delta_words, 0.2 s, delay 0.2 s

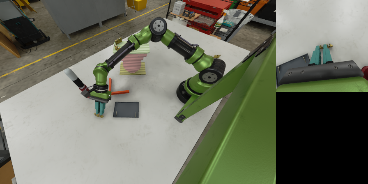R -206 486 167, -17 77 -62, -97 0 26, 12. Camera 1291, 0 86 51, 100 0 0

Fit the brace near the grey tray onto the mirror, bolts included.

R right 23 up 12 away 6 tipaway 8 ccw 18 tipleft 5 open 10
